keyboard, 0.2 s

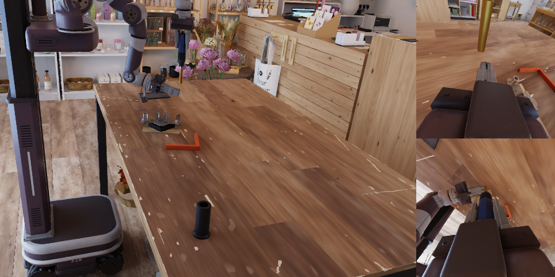R -90 329 1730, 1 100 4, 99 0 -16, 35. L -104 538 1716, 95 25 -17, -17 0 -99, 3. Base. Camera 1426, 3 40 91, 100 -7 0

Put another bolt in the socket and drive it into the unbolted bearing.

R> f1 s1 x11 L> x3
